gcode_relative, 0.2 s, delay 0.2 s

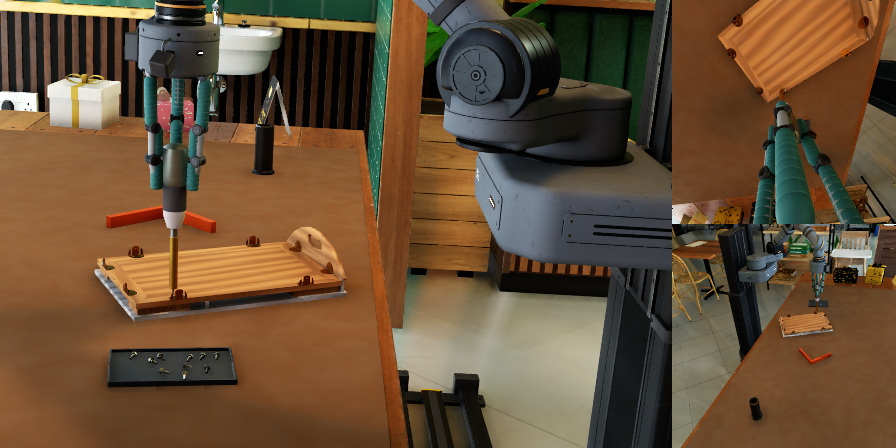R 540 -112 192, 2 -1 -100, -79 -62 -1, 37. Base. Camera 337 1227 528, -1 -96 -28, -100 -1 6

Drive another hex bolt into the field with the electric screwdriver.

G91 G1 X0.7 Y0.9 Z-2.7 A0.0 B0.0 C0.0 S19.7
